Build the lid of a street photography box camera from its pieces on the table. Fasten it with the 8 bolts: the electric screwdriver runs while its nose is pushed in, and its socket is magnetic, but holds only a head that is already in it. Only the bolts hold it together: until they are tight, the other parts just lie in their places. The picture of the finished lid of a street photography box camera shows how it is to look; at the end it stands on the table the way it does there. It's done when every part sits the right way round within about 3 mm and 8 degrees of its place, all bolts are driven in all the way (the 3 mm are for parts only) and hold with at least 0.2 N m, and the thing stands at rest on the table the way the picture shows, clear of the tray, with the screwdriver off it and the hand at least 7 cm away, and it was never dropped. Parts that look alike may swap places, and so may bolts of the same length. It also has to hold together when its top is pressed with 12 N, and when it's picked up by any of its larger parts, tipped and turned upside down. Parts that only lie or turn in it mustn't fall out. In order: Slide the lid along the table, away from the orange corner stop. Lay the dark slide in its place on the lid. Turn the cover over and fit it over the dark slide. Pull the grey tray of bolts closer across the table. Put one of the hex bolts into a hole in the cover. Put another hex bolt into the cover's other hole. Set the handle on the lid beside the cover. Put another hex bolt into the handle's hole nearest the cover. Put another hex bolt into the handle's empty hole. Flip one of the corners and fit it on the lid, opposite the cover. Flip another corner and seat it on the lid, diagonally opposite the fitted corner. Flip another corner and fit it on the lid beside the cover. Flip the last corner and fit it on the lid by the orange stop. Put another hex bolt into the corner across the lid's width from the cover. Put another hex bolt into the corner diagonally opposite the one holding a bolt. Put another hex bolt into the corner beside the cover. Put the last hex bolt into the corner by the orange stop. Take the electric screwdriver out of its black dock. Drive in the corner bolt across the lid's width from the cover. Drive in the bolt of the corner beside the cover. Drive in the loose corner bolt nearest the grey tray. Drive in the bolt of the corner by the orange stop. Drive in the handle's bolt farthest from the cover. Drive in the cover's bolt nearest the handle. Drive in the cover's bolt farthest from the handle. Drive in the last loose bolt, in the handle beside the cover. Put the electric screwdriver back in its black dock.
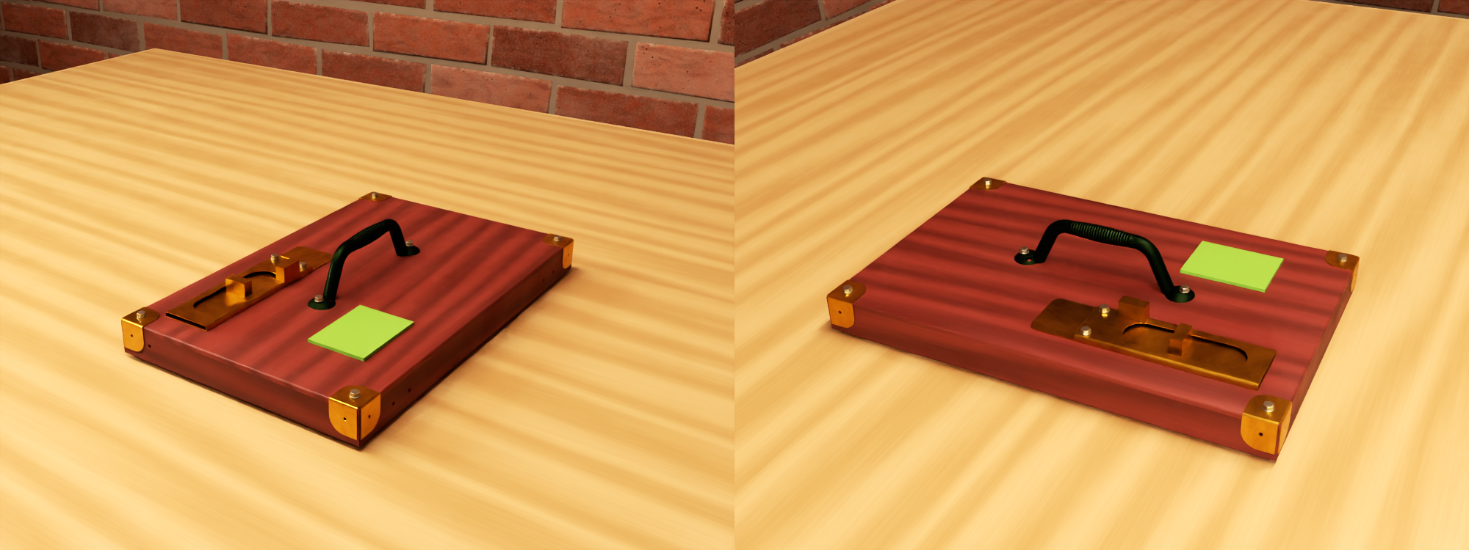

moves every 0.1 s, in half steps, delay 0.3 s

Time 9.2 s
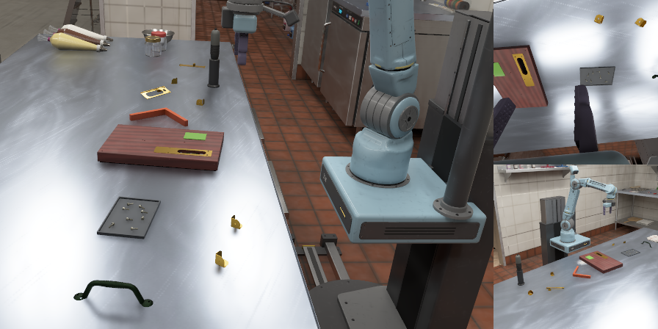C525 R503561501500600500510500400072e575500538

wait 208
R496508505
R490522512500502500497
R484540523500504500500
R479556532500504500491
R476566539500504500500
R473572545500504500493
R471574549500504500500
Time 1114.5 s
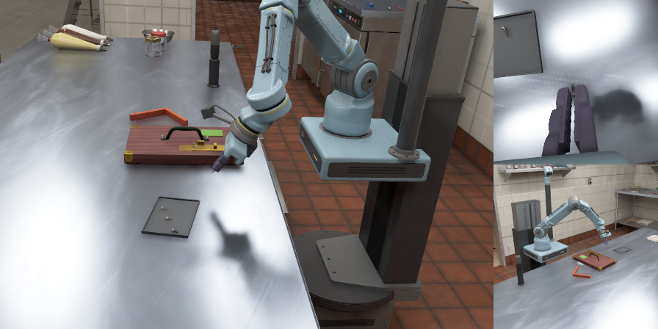C525 R493628519448585503504499600005e531532579

R527496558497536485500
R523498560496536486500
R522498559496534486500
R519498559494534485500
R515496561493536487500
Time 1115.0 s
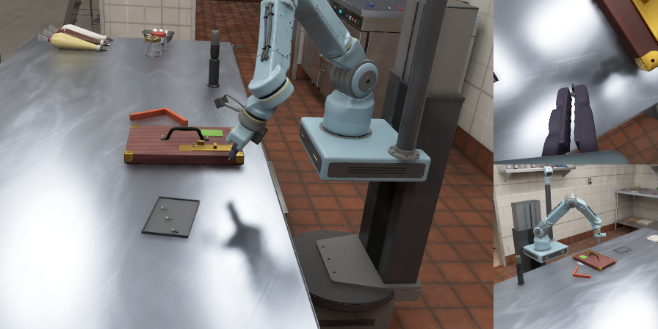C525 R502627536463592516536498593005e530527587

R513496560492536488500
R512498559492534488500
R510498557492534488500
R507498558490534490500
R505498558490536490500
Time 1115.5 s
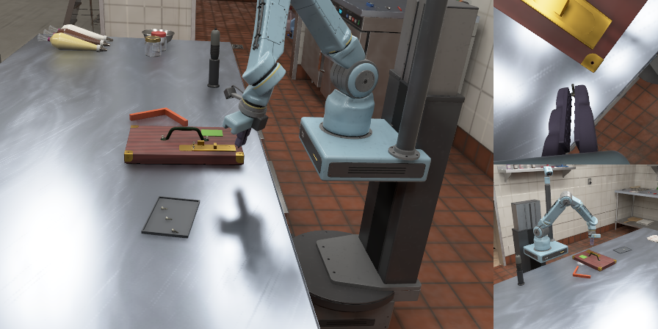C525 R507626552481596519565498576005e530521599

R503498557490536490500
R503498554489534491500
R500500554488534493500e503490557
R497500557487534494500
R496500556487534494500
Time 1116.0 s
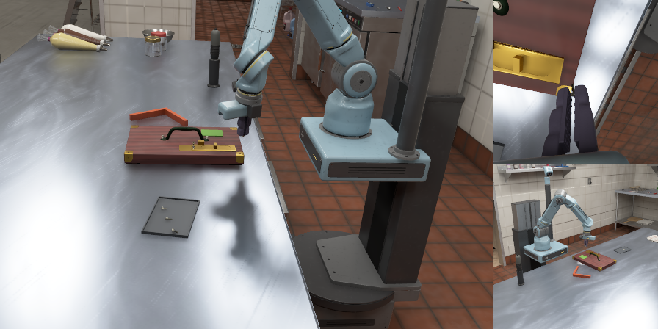C525 R508625568496599513586497551005e531517613

R494500552487534494500
R491500552487534494500
R490500554485534496500
R488502552486534499500
R488504550487534500500
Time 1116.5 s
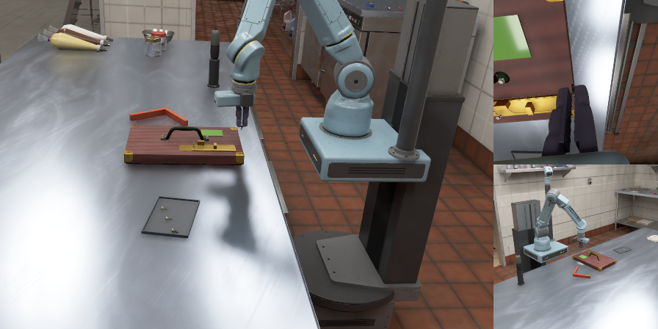C525 R507625582504600501598496521005e533514628

R489504545487534500500
R489504542486534501500
R488506537486532501500
R492508529489528501500
R492510522490526502500
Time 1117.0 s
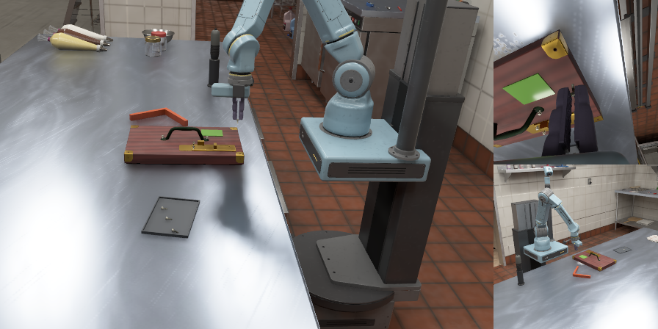C525 R504626596502599486599496489005e537512641

R496512515490524502500
R498518506493516502500
R499524502
R501518498
R500508500
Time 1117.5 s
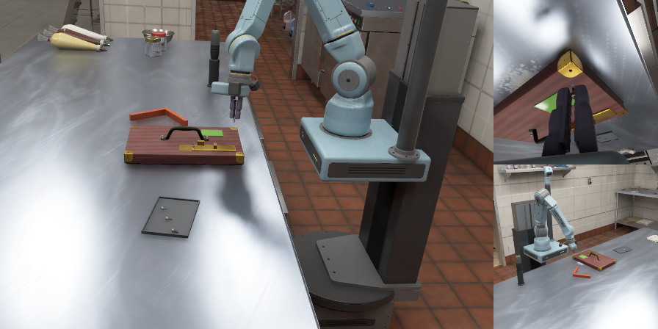C525 R502628603496597476593495465005e538512648

hold
hold
hold
hold
hold
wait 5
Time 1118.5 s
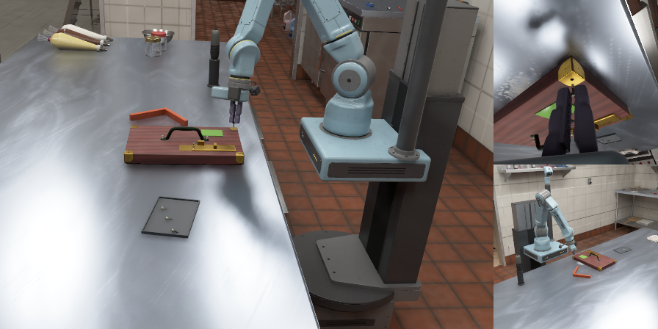C525 R502632602495597476593496464005e536514647

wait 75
R502502501503502497500
R503502503502502494500
R502504501
R500504503501500498500
R500504500
R502504501
R500504503
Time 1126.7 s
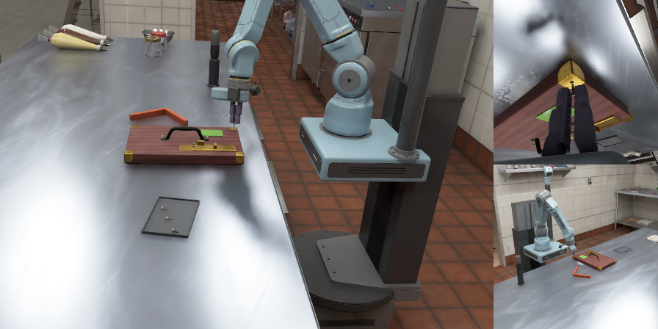C525 R503632603498597477593494463005e535514647

R500504500
R500504500
R500500500
hold
hold
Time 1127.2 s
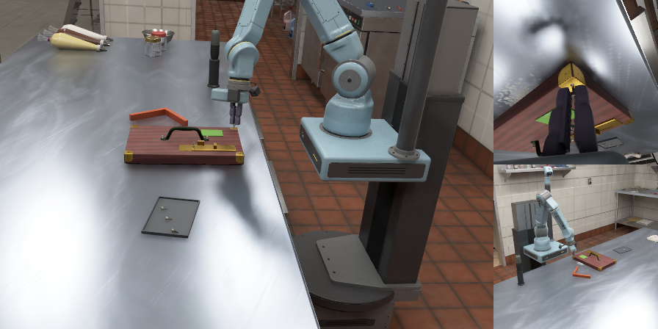C525 R503633603498597477593494463005e534515647

hold
hold
hold
hold
hold
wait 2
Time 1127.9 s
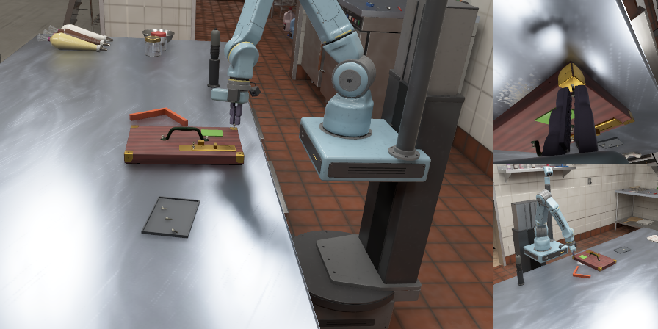C525 R503633603498597477593494463005e534515647

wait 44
R500498497
R498498496
hold
R500500500
R502500501
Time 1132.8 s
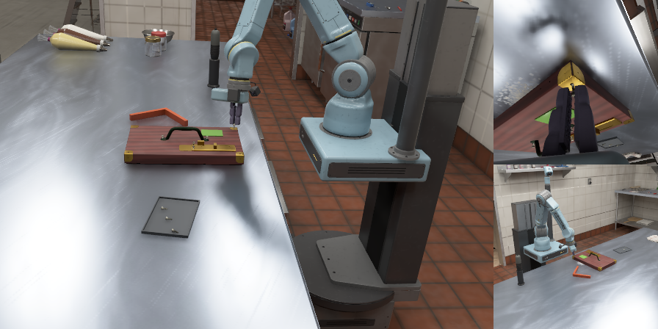C525 R503633603498597477593494463005e534515647

R502502501
R500502500
hold
R498500499
hold
hold
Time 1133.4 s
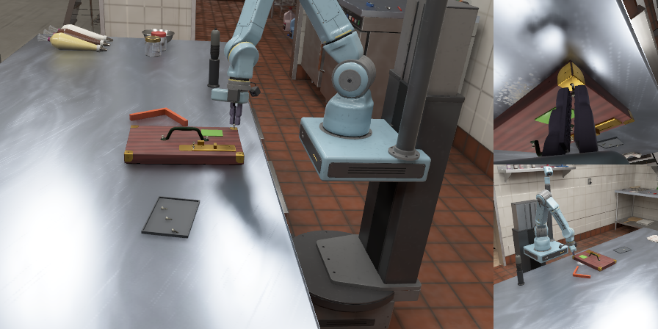C525 R503633603498597477593494463005e534515646

hold
hold
hold
hold
hold
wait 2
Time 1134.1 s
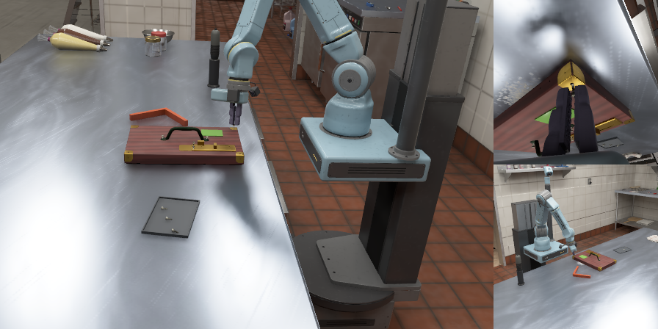C525 R503633603498597477593494463005e534515646

hold
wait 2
R500502500
R502504501
R502506501
R500504500
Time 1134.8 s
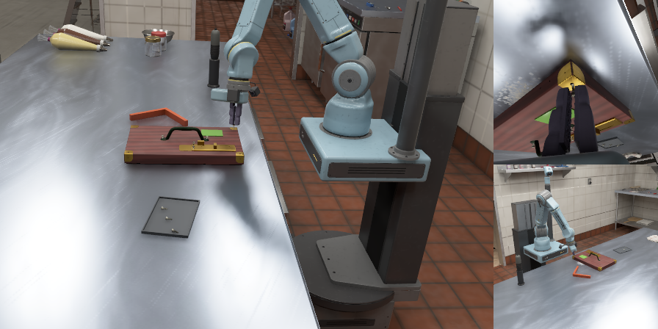C525 R503633603498597478593494463005e534515646

R500504500
R500504500
R500504500
R500504500
R500500500
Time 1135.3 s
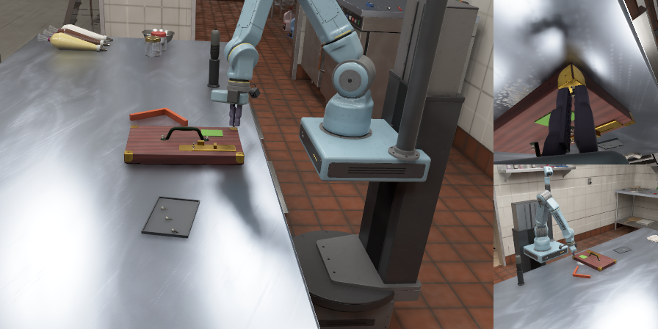C525 R503634603498597478593494463005e533515646

hold
hold
hold
hold
hold
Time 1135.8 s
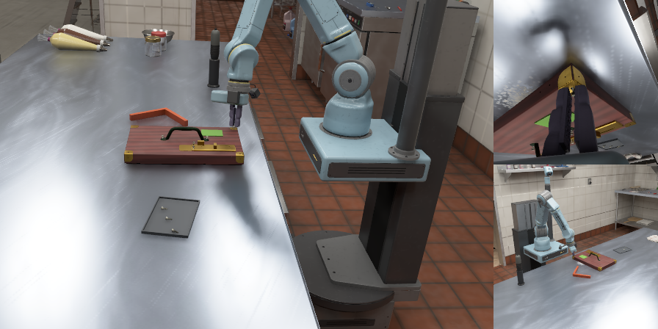C525 R503634603498597477593494463005e533515646

hold
hold
hold
hold
hold
hold
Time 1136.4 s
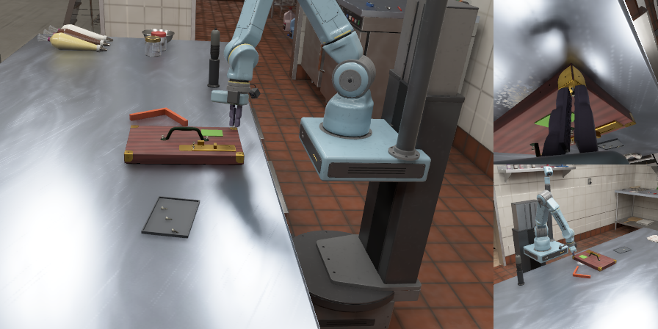C525 R503634603498597477593494463005e533515646

hold
hold
hold
hold
hold
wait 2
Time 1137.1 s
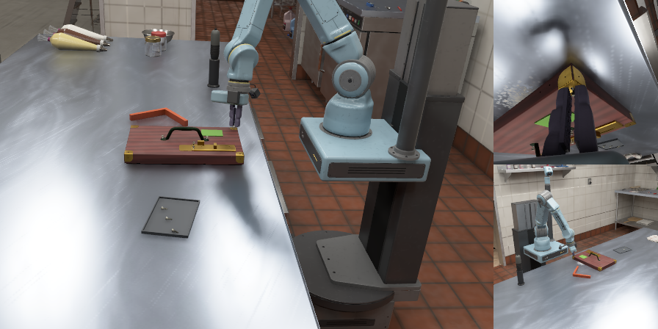C525 R503634603498597477593494463005e533515646

hold
hold
hold
hold
hold
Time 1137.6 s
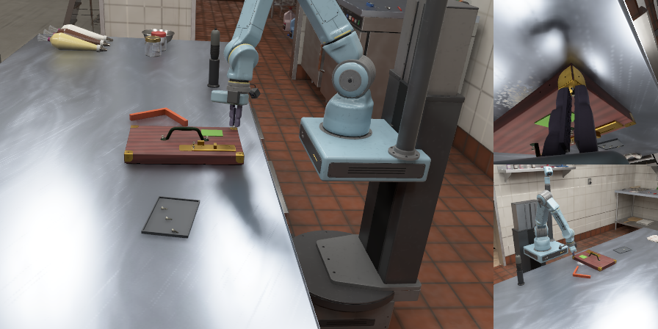C525 R503634603498597477593494463005e533515646

hold
hold
hold
hold
hold
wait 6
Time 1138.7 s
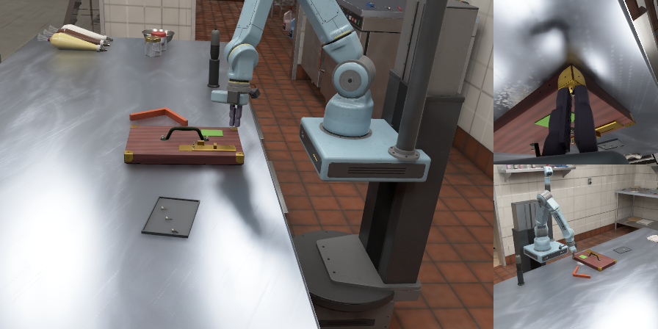C525 R503634603498597477593494463005e533515646

hold
hold
hold
hold
hold
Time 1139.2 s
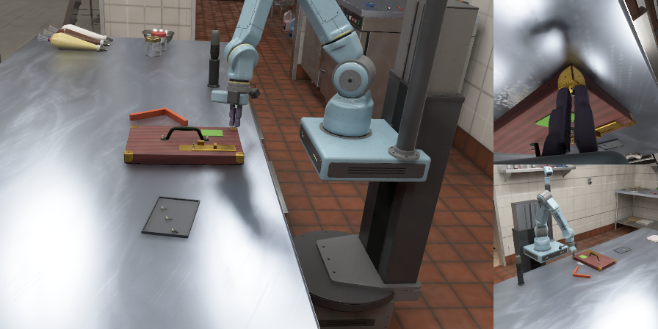C525 R503634603498597477593494463005e533515646

hold
hold
hold
hold
hold
hold
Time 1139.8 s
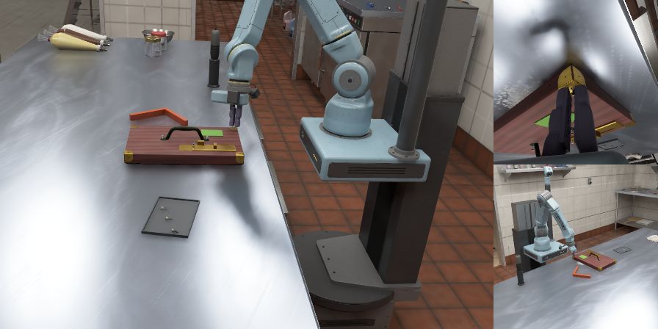C525 R503634603498597477593494463005e533515646

hold
hold
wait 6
R498502499
hold
R498504499
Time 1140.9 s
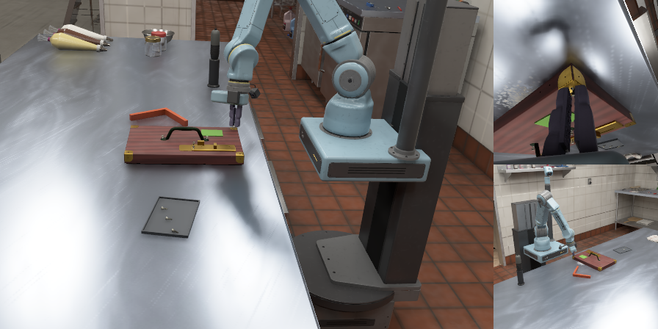C525 R503634603498597477593494463005e533515646

hold
R500502497
hold
R498502496
hold
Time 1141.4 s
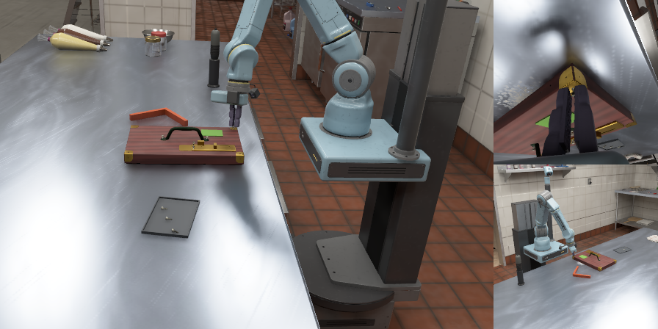C525 R502635603498597478593494463005e533515646

R497502497
hold
hold
R498502496
hold
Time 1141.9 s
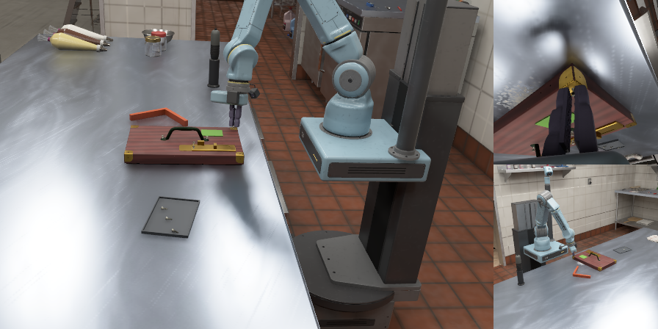C525 R502635603498598478593493463005e533515646

hold
hold
hold
hold
hold
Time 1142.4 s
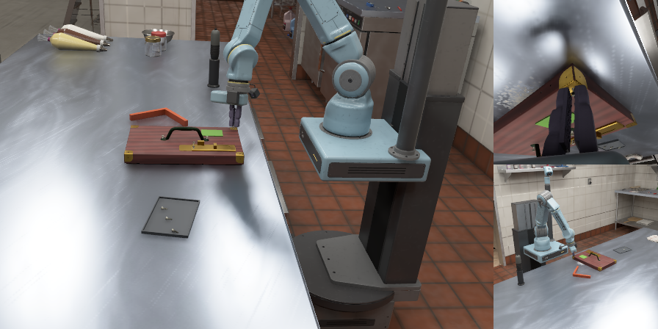C525 R502635603498598478593494463005e533515646

hold
hold
hold
hold
hold
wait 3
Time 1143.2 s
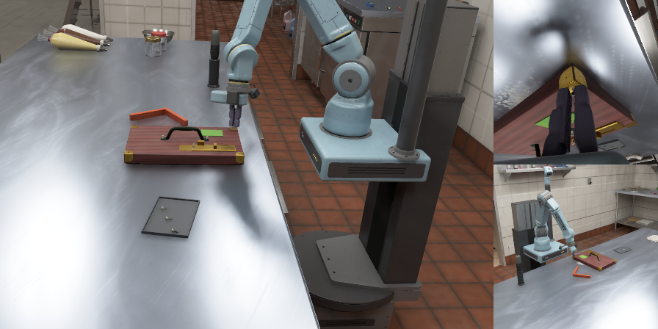C525 R502635603498598478593494463005e533515646

hold
hold
hold
hold
hold
